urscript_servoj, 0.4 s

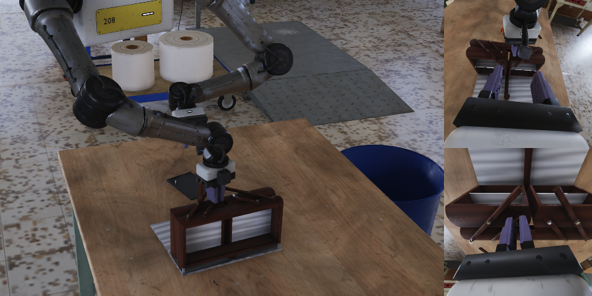R joints 61 6 -103 73 64 -68 75, 468 37 183, 1 0 -100, -1 100 0, 10. L joints 34 37 -108 126 -47 -83 -83, 309 81 274, 90 -25 -36, -27 -96 0, 54. Torso joints 583. Base. Camera 1778 -906 1174, -71 52 -46, 58 81 2
servoj([1.0581, 0.1057, -1.7947, 1.2727, 1.1234, -1.1820, 1.3106]) # right
rq_move(228) # right
servoj([0.5965, 0.6513, -1.8931, 2.1937, -0.8236, -1.4559, -1.4560]) # left
rq_move(108) # left
set_torso([0.583])
set_base([0.000, 0.000, 0.0000])

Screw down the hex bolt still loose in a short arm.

servoj([1.1232, 0.0890, -1.9054, 1.2701, 1.2160, -1.1071, 0.3616]) # right
servoj([0.5953, 0.6505, -1.8936, 2.1913, -0.8244, -1.4554, -1.4543]) # left
set_torso([0.584])
set_base([0.000, 0.000, -0.0003])
